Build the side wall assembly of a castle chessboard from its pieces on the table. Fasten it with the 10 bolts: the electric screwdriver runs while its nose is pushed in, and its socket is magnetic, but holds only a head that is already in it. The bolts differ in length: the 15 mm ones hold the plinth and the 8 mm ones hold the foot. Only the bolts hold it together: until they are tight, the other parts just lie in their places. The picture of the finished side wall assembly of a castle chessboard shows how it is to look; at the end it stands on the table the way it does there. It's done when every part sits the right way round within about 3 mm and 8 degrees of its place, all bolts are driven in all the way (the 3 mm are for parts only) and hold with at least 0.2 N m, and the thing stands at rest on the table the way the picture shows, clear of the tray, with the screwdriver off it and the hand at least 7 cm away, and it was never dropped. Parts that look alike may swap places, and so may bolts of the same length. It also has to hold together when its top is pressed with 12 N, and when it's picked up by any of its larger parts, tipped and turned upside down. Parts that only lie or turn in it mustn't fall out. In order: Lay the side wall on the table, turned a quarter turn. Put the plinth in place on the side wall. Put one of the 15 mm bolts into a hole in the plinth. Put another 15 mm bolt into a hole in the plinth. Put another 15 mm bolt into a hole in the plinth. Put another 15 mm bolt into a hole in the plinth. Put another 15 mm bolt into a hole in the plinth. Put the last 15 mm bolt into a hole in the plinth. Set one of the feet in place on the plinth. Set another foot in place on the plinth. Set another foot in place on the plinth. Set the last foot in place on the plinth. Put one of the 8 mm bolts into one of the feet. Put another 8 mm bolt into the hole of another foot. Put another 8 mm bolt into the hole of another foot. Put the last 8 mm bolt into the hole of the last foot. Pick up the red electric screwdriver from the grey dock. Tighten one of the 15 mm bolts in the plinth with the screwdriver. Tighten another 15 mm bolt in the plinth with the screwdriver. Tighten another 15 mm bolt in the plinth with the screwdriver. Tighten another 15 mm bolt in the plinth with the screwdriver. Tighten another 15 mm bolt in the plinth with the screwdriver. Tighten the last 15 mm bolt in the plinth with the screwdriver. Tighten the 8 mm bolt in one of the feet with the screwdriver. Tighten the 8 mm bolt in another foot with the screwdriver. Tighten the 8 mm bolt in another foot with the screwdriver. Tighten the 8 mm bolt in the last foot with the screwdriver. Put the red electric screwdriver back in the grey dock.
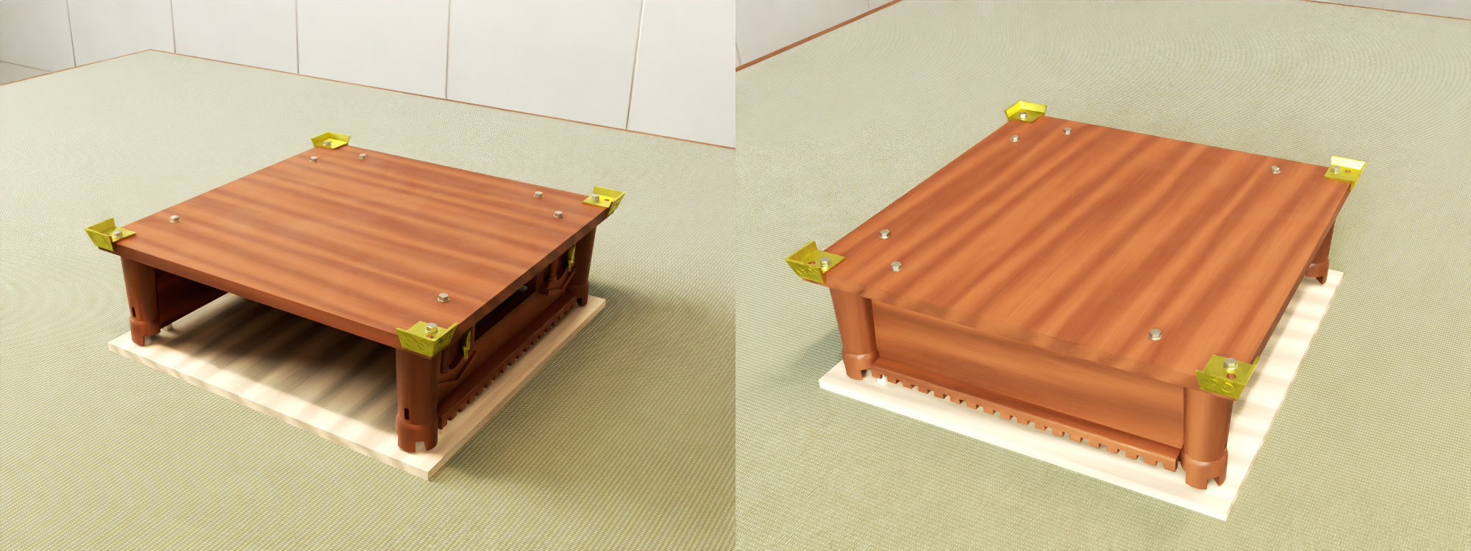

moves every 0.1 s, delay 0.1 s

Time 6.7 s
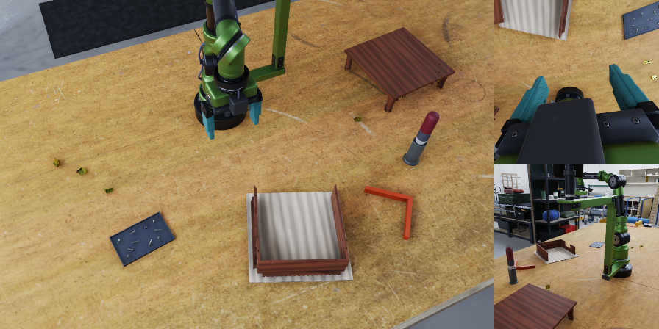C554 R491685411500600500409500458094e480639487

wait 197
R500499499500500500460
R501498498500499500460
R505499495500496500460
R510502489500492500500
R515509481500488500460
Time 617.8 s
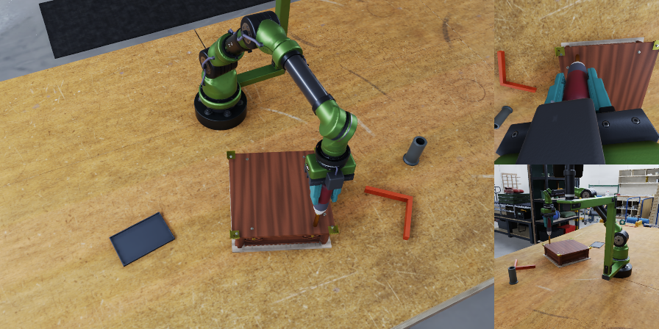C554 R543714383502599490402500482033e506657459

hold
hold
hold
hold
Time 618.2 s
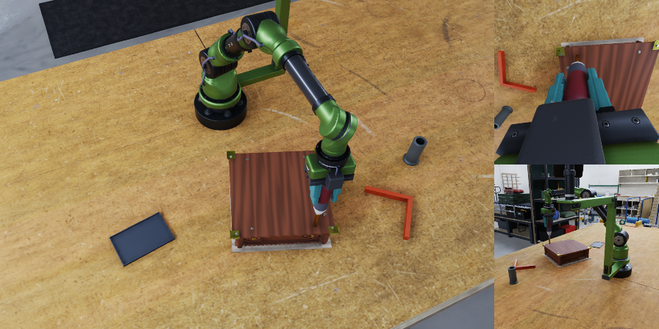C554 R543714383502599490402500482033e506657459

hold
hold
hold
R500505500
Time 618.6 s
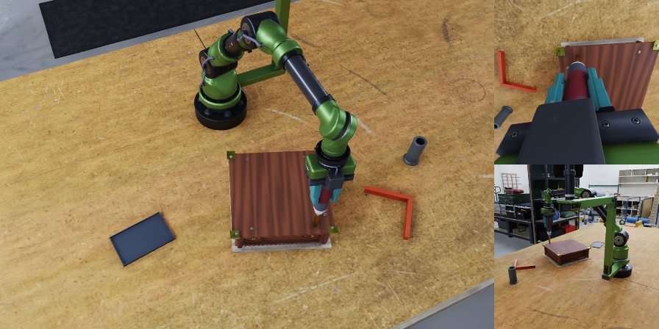C554 R543714383502599490402500482033e506657459

hold
hold
hold
hold
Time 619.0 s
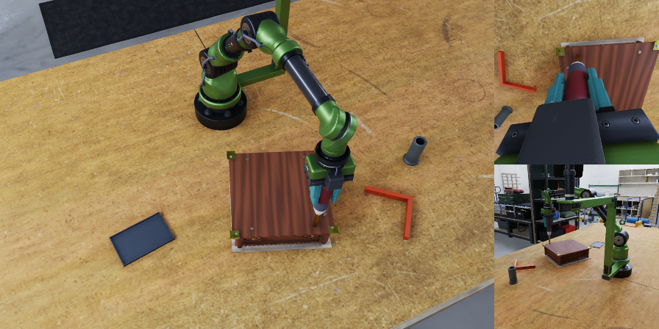C554 R543715383502599490402500482033e506657459

hold
R500505500
hold
hold
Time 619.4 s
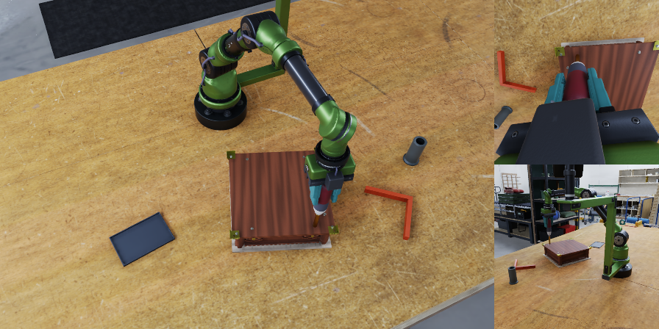C554 R543715383502599490402500482033e506657459

R500505500
hold
hold
hold
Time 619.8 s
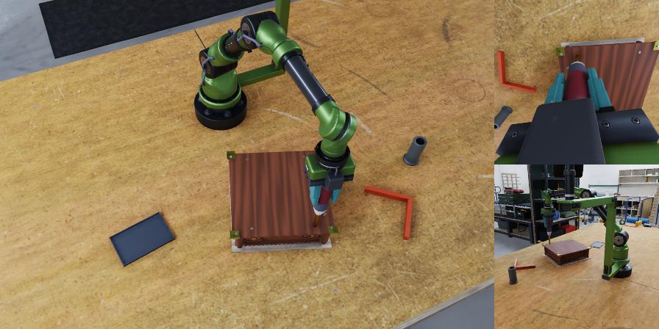C554 R543715383502599490402500482033e506657459

hold
hold
hold
hold
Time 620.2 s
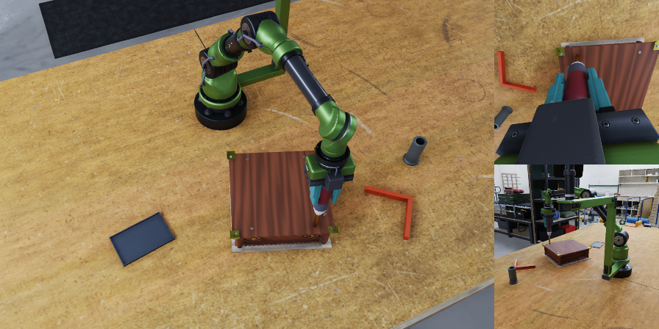C554 R543715383502599490402500482033e506657459

hold
hold
hold
hold
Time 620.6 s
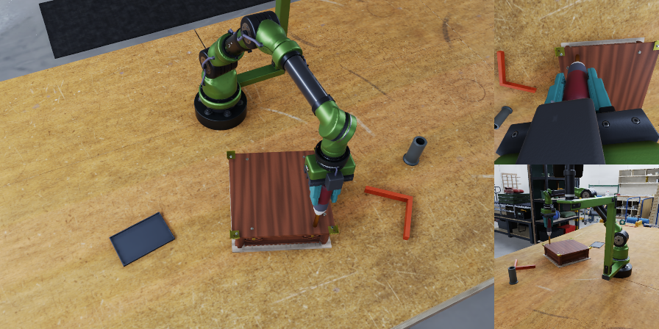C554 R543715383502599490402500482033e506657459

hold
hold
hold
R501504500
R501503500500500501500
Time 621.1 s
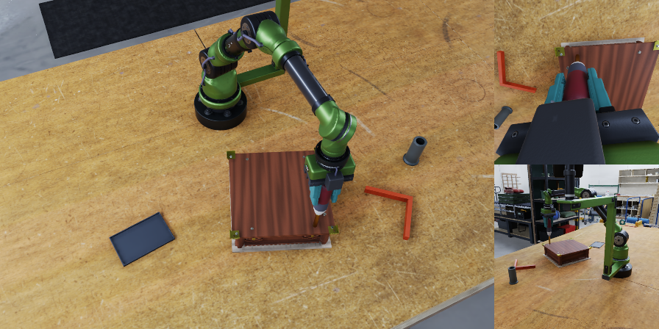C554 R543715383502599490402500482033e506657459

R504503502498500503500
R506502505495500505500
R509502509492500507500
R510503511490500508500
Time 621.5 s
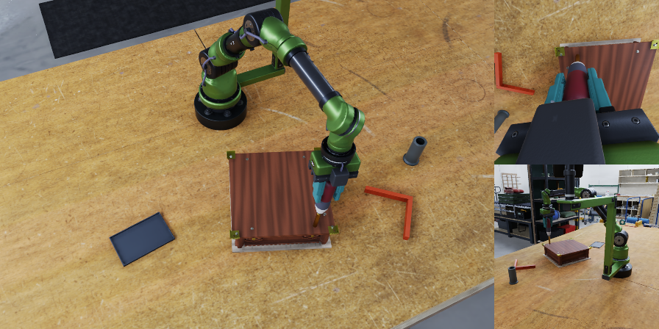C554 R545714385496599485402493482033e508656460

R512504513488500510500
R513505513488500510500
R512505512489500510500
R511505511490500509500
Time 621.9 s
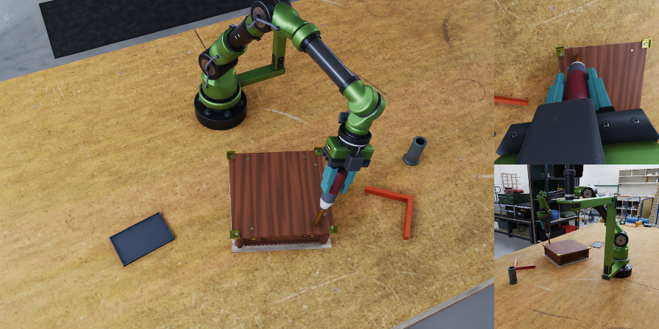C554 R550715391481593468404475485033e512653469

R509501508493500506500
R505494504496500503500
R502488499501499498500
R499485496506498495500
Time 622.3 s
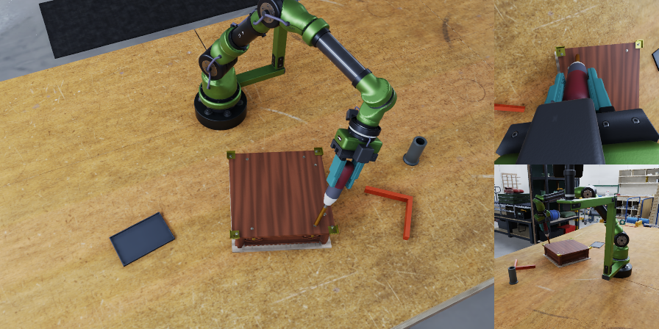C554 R553715394474588460406467487033e516653474

R496484493511498490500
R496484491516497486500
R495485491516497486500
R496488492514497488500
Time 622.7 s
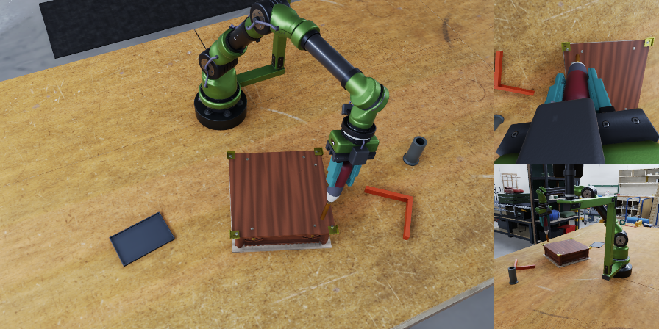C554 R552708391491597478403486479033e512654468

R498494495509498491500
R499501498505499495500
R500504500
R500504499
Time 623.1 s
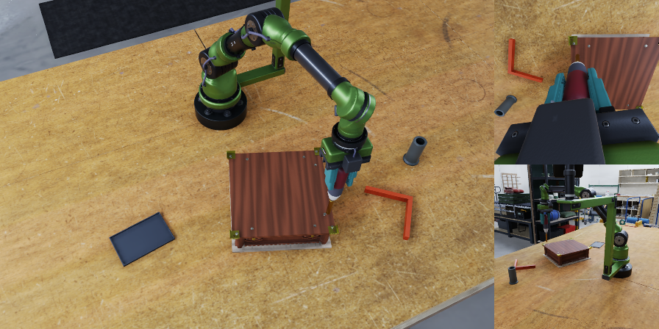C554 R551707389502599490403500476033e509656461

R500502500
hold
hold
hold
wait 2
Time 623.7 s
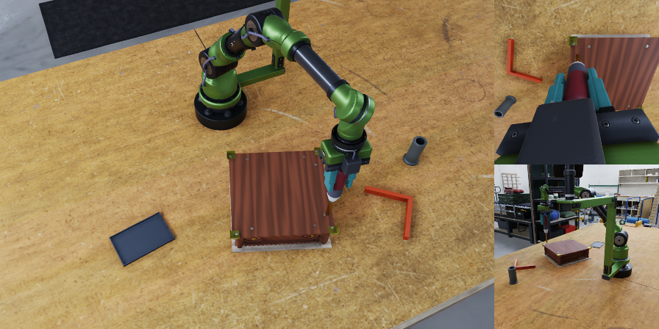C554 R551708389502599490403499476033e509656461

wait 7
R500500501
R499501502
R499503503
R498504504
R498504504
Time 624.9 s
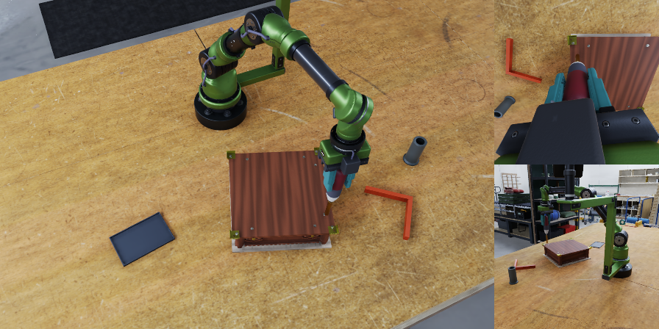C554 R551709390502599490403499476033e509656462

R499503502
R500503501
R500503500
R500502500
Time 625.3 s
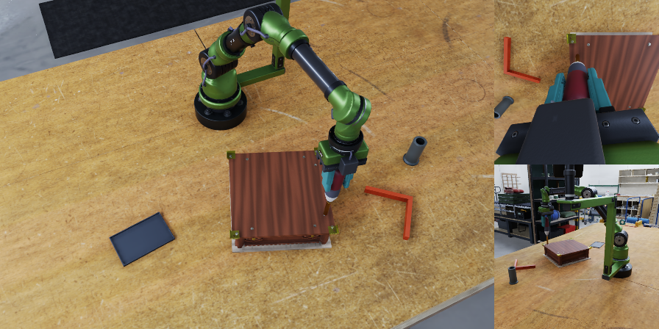C554 R550711391502599489403499476033e508655463

R500502501
R500501501
R500501501
R500502500
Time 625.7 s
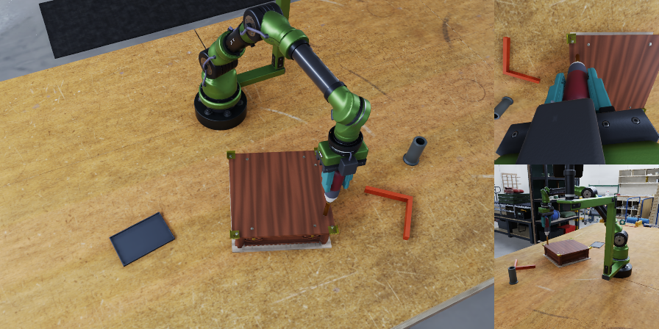C554 R550712391502599489403499476033e508654463

R500503500
hold
hold
hold
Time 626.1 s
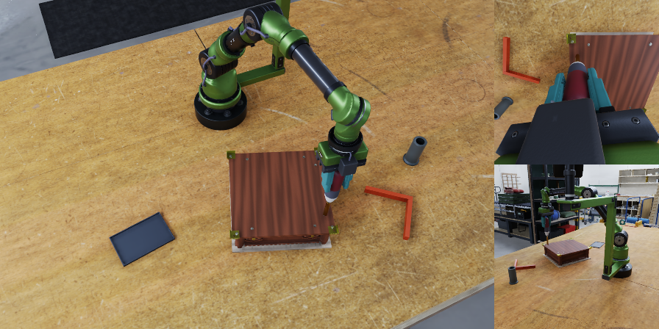C554 R550712391502599489403499476033e508654463

hold
hold
hold
hold
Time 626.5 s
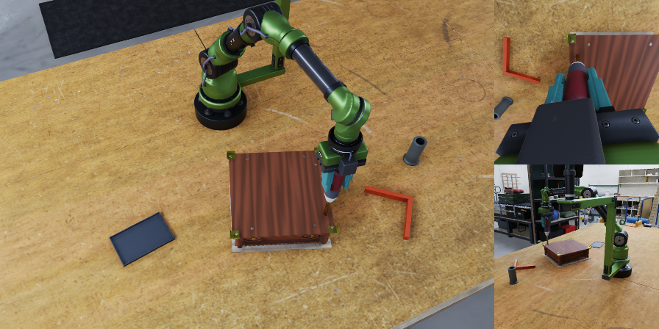C554 R550712391502599489403499476033e508654463

R500503501
R500504501
R500504501
hold
R500504501
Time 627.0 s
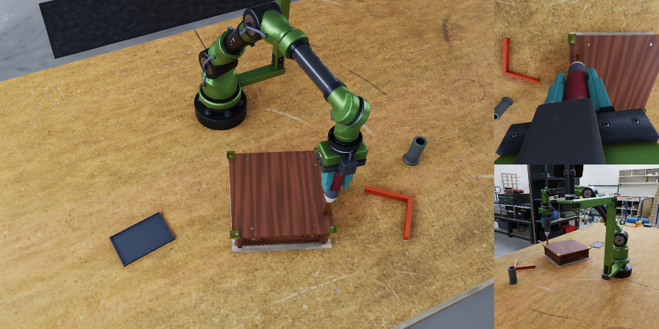C554 R550712391502599489403499476033e508654463

hold
R501505501
hold
hold
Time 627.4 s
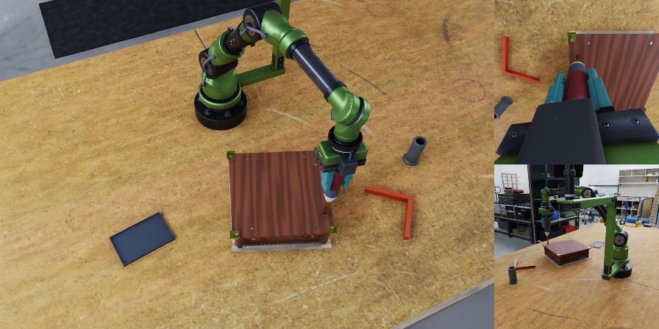C554 R550713391502599490403499476033e508654463

hold
hold
R501505500
hold
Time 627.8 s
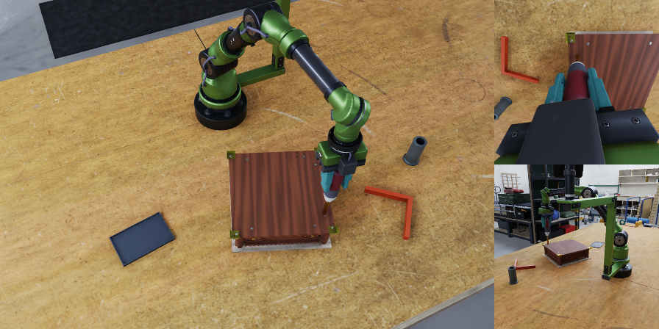C554 R550713391501599490403499476033e508654463

hold
hold
hold
hold
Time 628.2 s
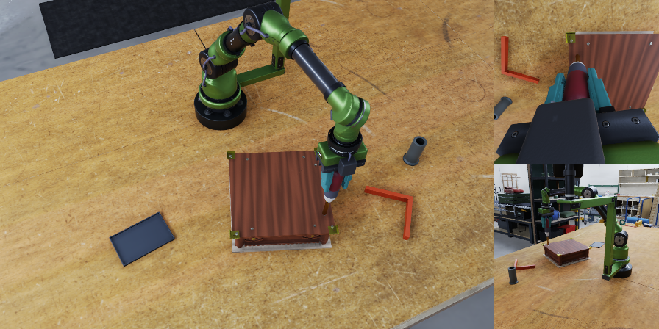C554 R550713391502599490403499476033e508654463

hold
hold
hold
R501505499
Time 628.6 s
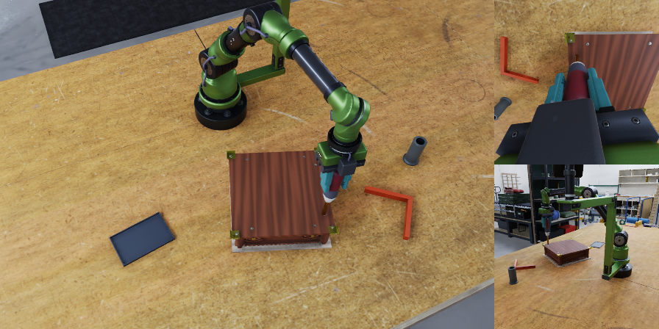C554 R550713391501599490403498476033e508654463

hold
R500505501
hold
hold
